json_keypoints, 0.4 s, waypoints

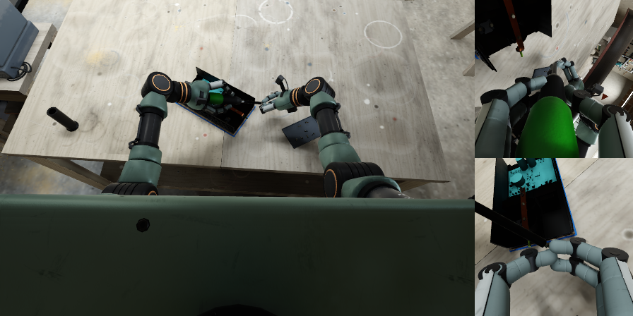R 607 -90 97, 31 61 -73, 75 -63 -21, 0, tips 0 -5 129, 12 3 130, -12 3 130. L 567 37 188, 27 -79 -56, 52 -37 77, 20, tips 0 19 144, 12 -17 146, -12 -19 146. Base. Camera 111 1 830, 36 0 -93, 1 -100 0
{"right": {"points": [570.5, -163.8, 184.3, 600.0, -83.9, 99.1, 615.0, -96.5, 94.9], "thumb": [0.0, -4.7, 128.5], "index": [11.5, 3.4, 129.9], "middle": [-11.5, 2.6, 129.6]}, "left": {"points": [534.2, 131.1, 254.3, 576.9, 29.3, 203.1, 556.2, 44.0, 172.2], "thumb": [0.0, 19.3, 144.4], "index": [11.5, -16.9, 145.8], "middle": [-11.5, -18.5, 145.7]}, "base": [0.0, 0.0, 0.000]}

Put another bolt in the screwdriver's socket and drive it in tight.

{"right": {"points": [570.2, -161.2, 184.6, 599.7, -81.3, 99.5, 614.6, -93.9, 95.3], "thumb": [0.0, -0.7, 125.4], "index": [11.5, -0.2, 127.8], "middle": [-11.5, 0.0, 127.8]}, "left": {"points": [533.1, 130.8, 254.8, 572.2, 31.7, 198.1, 558.6, 40.7, 178.8], "thumb": [0.0, -9.8, 130.3], "index": [11.5, 6.5, 135.2], "middle": [-11.5, 10.4, 130.8]}, "base": [0.2, 0.4, 0.000]}
